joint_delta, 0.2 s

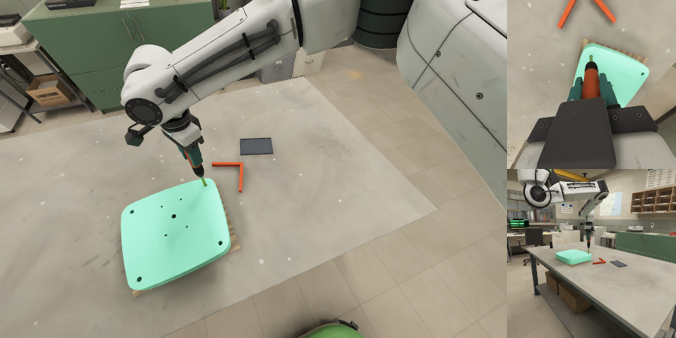R joints 14 104 -112 99 102 -66 139, 844 230 983, -1 1 -100, -86 -51 0, 30. Torso joints 455. Base. Head -20 56. Camera 509 171 1364, 52 -19 -83, -34 -94 0

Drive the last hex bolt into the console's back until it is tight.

R500500501498501499498471
